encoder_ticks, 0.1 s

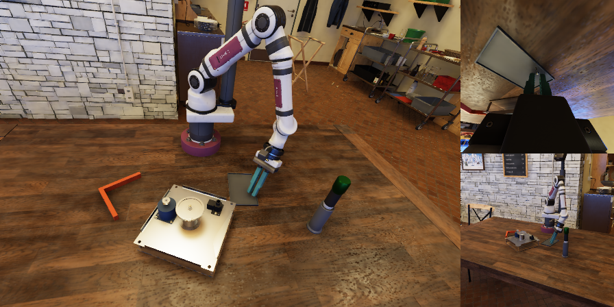R joints -44 40 121 -59 37 -48, 301 155 785, 25 -32 -91, 79 61 0, 10. Camera 755 -66 1329, -75 20 -62, 17 98 11
1548,2501,3423,1373,2474,1499,10

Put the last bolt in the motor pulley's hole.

1549,2513,3424,1356,2465,1522,10
